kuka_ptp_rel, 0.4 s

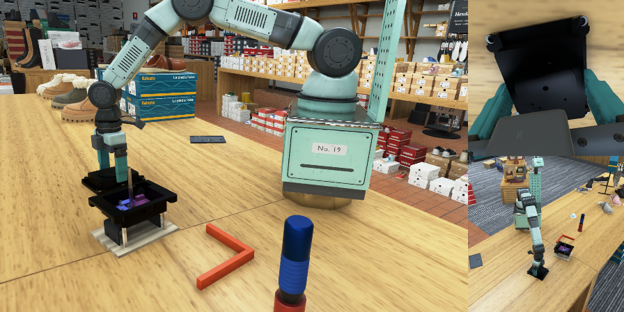R joints -8 68 5 74 -7 39 -41, 573 82 33, 0 -1 -100, 84 -54 0, 90. Camera 81 870 389, 17 -93 -32, -98 -19 4

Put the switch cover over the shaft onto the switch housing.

PTP_REL {A1 -1.65, A2 -3.95, A3 0.06, A4 2.92, A5 0.31, A6 1.03, A7 1.66}
GRIP(80.0)
